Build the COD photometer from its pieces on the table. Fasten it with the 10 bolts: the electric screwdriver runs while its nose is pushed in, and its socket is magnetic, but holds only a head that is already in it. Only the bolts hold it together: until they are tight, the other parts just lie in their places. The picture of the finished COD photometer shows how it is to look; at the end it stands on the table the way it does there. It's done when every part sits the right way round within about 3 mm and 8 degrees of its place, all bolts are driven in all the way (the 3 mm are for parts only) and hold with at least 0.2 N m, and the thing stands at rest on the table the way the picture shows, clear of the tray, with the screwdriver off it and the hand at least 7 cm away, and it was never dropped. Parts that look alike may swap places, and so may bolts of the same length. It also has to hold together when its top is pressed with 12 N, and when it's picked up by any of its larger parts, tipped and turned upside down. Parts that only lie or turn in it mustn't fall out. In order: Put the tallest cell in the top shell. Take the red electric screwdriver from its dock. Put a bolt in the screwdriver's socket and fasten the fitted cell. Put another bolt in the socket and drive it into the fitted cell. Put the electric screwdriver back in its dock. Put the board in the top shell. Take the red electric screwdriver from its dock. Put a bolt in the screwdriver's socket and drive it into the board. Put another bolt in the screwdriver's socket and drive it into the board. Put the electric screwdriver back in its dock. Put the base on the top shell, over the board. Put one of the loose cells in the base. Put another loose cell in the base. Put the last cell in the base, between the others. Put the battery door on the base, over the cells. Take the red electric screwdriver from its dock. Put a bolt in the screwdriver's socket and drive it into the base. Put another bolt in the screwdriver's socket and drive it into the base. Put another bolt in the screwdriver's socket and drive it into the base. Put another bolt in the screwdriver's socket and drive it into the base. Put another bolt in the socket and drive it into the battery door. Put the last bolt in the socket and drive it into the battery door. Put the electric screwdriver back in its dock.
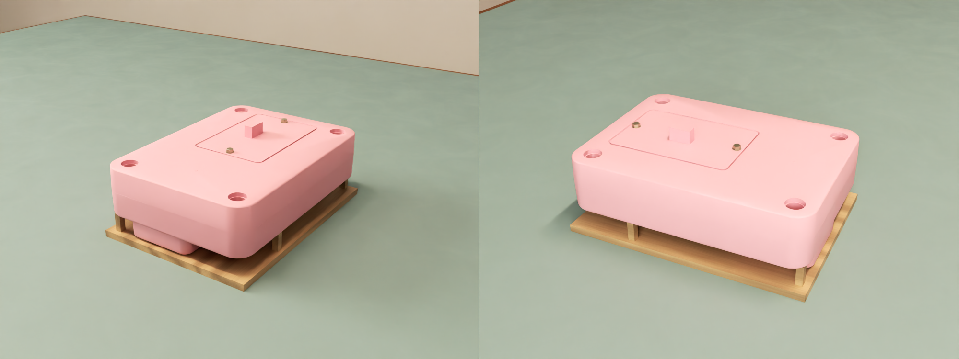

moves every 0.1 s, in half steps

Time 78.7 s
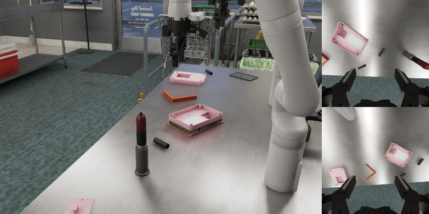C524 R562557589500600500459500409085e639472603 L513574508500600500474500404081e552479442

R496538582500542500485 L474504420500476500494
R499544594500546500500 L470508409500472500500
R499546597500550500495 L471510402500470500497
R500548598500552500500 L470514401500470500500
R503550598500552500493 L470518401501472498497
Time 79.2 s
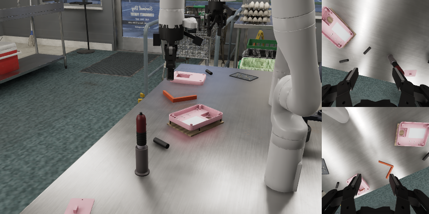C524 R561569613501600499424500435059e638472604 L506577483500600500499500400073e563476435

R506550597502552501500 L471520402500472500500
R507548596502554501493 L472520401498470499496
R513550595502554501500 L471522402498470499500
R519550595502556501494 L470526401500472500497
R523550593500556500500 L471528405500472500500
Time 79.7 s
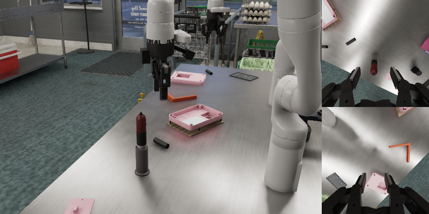C524 R564581636500600499403500475043e632473608 L499583460500600501522501403068e566476429

R527552591500556500492 L471530405499472502497
R532554590502556501500 L471532405499472502500
R539554585502558501493 L473536406500472500497
R543552584502558501500 L472536408500472500500
R548554580503558500493 L473536409499472502497
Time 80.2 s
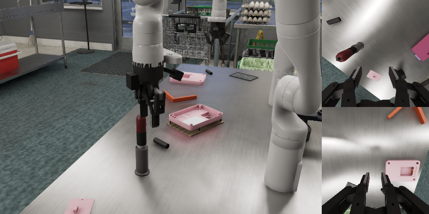C524 R574597662500600499405500532022e625475616 L491592433500600501549501413059e562479422

R556554576503558500500 L473540406497472500500
R563554572500556500492 L473542409498474499500
R567552570500556500500 L470544409500474500500
R571552565502556501497 L472546411499474502500
R573550559503554500500 L474548412499474502500
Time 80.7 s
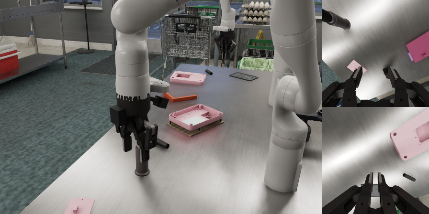C524 R591611681500600499434500575010e619478627 L484604409500600500568500427060e553485411

R577548557503554500500 L474550415499474502503
R581548553500554500500 L474550415499474502500
R587548552500554500500 L474552415500474500500
R585548548503552500500 L474550415500474500495
R586548546503550500500 L474552420499476502500
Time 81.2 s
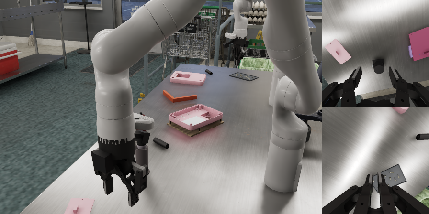C524 R613624694500600500477500597010e618483641 L477617386501600501584500445058e543495399

R586548544500550500500 L478548428499480502500
R584544542500550500500e507530562 L481542444499484502500
R575540538503544500500 L489530460499488502500
R565534532503536500500 L494518479
R546524522500524500500 L498506490497498500500
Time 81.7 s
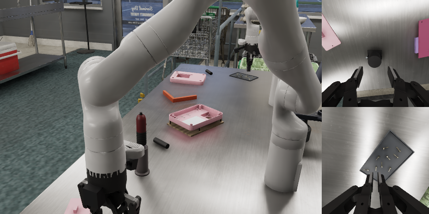C524 R633634704500600500516500599010e620491656 L473626375500600500589500455058e538503392

R527514514500514500500
L499500502500500500500
R503502500501502498500
hold
hold
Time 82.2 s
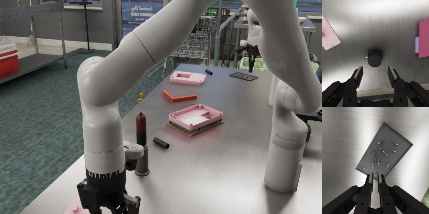C524 R635636705501600500520500598010e621492659 L473626375500600500589500455058e537503392

hold
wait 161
R498508499 L502510501
R498522496 L500524503
R498534493499498502500 L501536506
R498536493 L499534504
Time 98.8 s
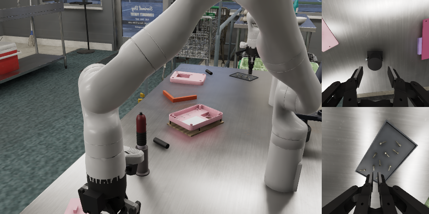C524 R635640704500600500519500598010e621494662 L473630375500600500589500455058e536505391

R497528495502498501500 L500528503502500501500
R498518496 L500524503
R500512500 L502522501
R498510499 L500520500
R500506500 L500512500
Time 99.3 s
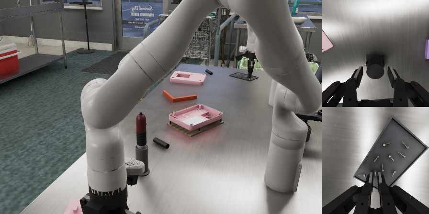C524 R634645703500600500518500598010e622496665 L473636376500600501589501455058e534508390

L500506500
hold
hold
R500500500500500500490 L500500500500500500473
hold
hold
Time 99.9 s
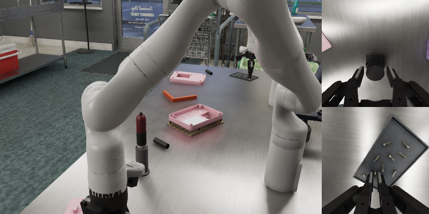C524 R635645703500600500519500598002e622497665 L473637376500600501589501455044e534508389

hold
hold
hold
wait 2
L500500500500500500490
hold
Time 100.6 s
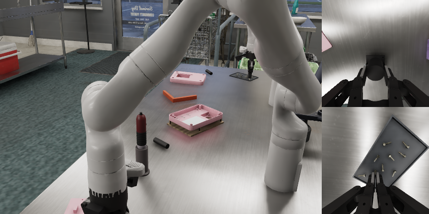C524 R635645703500600501519500598002e622497665 L473637376499600501589501455039e534508389

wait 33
L500496500
L500480500
L498462499
L497448500
L500446503
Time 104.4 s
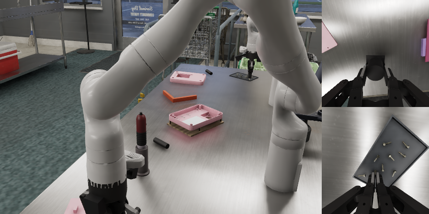C524 R635645703500600501519500598002e622497665 L473631376499600501589501455039e536505391

L502440510500494497500
L505434517500486497500
L509424533500478500500
L513414544500470500500
L516414559500464500500
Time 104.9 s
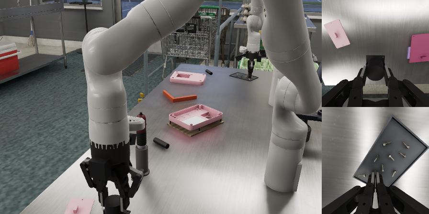C524 R635645703500600501519499598002e622497665 L475612382499600500595501469039e543495400

L519420569501460498500
L525428574501460498500
L524432579501460498500
L526438585501462498500
L526442588500462497500
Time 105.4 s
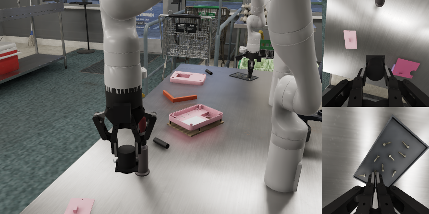C524 R635645703500600501519499598002e622497665 L481593402500600500600500505039e552483417

L531448589500462500500
L530454591500464500500
L531460592501464498500
L531466592501466498500
L531470592500468500500
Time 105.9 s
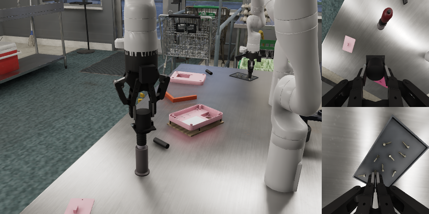C524 R635645703500600501519499598002e622497665 L489582424500600500594500535039e563477431

L532474590500468500500e535486552
L532480590501468498500e533488555
L532482590501468498500
L534484592500468500500e533492539
L535488590500470500500
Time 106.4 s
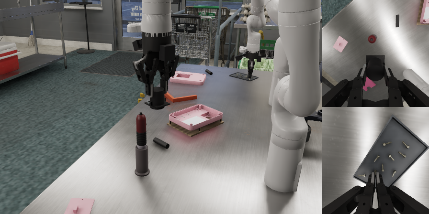C524 R635645703500600501519499598002e622497665 L498576450500600500578500563039e573474443

L535492587500470500500e529496528
L535494585500472500500
L534496579501474498500e519498521
L533498580501474498500
L536502580500472500500e513500518
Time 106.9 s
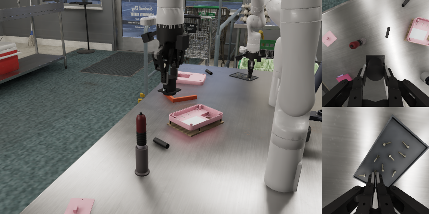C524 R635645703500600501519499598002e622497665 L507574471501600501559499581039e578473448

L537504581500474500500
L535506577500474500500e511500519
L537508579500474500500
L540512578500472500500e505502525
L541514580500472500500
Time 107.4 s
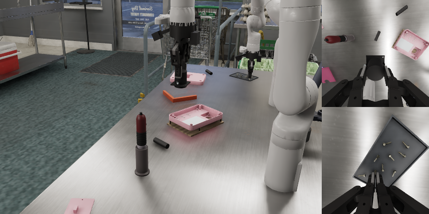C524 R635645703500600501519499598002e622497665 L517576492500600500537500593039e581473453

L542520578500470500500e507504536
L544524582501470498500
L545530585501468498500e512508556
L546534586500468500500
L544536582500466500500
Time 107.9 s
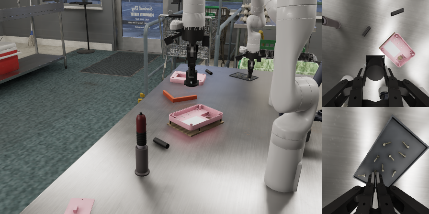C524 R635645703500600501519499598002e622497665 L528583513501600500509500600039e583474465

L546542580500466500500
L547546579500464500500
L545552578502464501500e514518565
L545558575502462501500
L543564571500460500500
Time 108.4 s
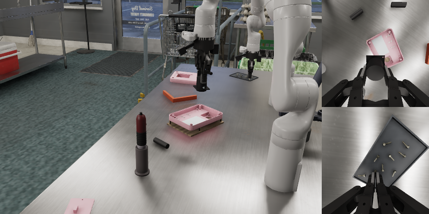C524 R635645703500600501519499598002e622497665 L539594532500600500479500598039e585479482

L542570570501460498500
L538578564501462498500
L533582558503462500500
L528578548502466501500
L521570535500472500500
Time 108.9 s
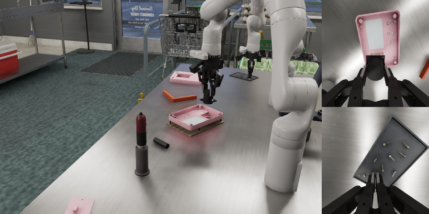C524 R635645703500600501519499598002e622497665 L550616550501600500444501583039e590489502

L512554523501482498500
L506534515503490500500
L502514507
L502504501500498500500
hold
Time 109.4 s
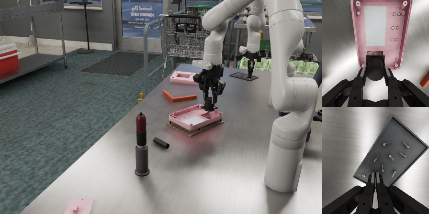C524 R635645703500600501519500598002e622497665 L552624554501600500436500577039e590493508

hold
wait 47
L500504500
L500514500504500495500
L500524500506498492500
L498528499508498491500
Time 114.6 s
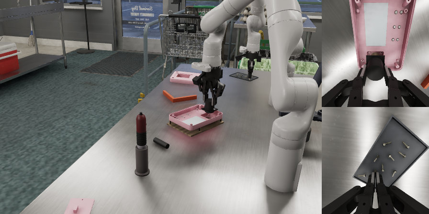C524 R635645703500600501519500598002e622497665 L551627554504600502436501577039e588494509

L500524500506500492500
L498518499
L500512500
L501510498
L500508500
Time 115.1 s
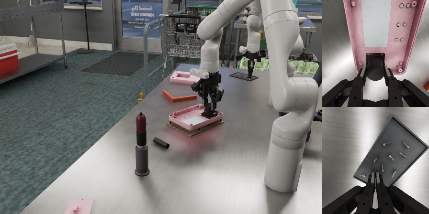C524 R635645703500600501519500598002e622497665 L551631554507600505436501577039e584495510

L500506500
L500506500
L498504499
L497504497
L496502499499500502500
